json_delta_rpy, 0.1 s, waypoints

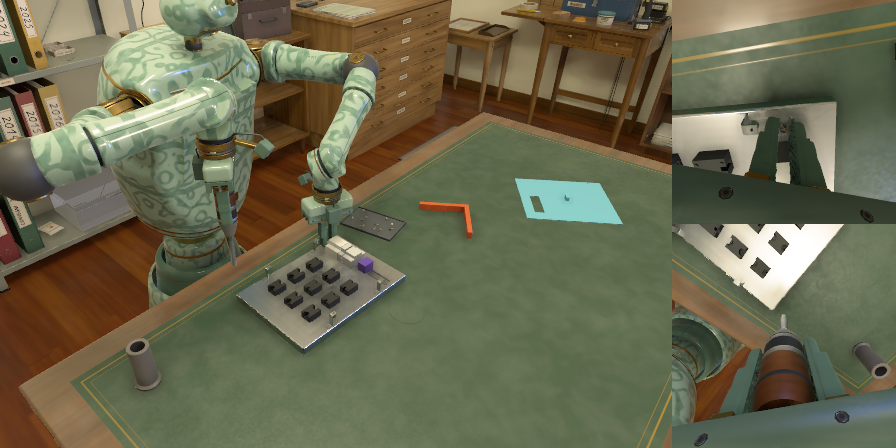R 378 -275 248, 0 0 -100, 57 -82 1, 38. L 453 -18 37, -1 0 -100, 60 80 0, 12. Base. Camera 930 -903 775, -38 73 -57, 89 45 -1

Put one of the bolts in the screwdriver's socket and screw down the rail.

{"right": {"position": {"x": 0.0, "y": -0.1, "z": 2.0}, "rotation": {"roll": 0.1, "pitch": 0.0, "yaw": 0.0}, "grip": 0.25}, "left": {"position": {"x": 0.0, "y": 0.0, "z": -2.0}, "rotation": {"roll": -0.2, "pitch": -0.7, "yaw": 0.0}}, "base": {"forward": -0.1, "left": -0.4, "turn_left": 0.0}}
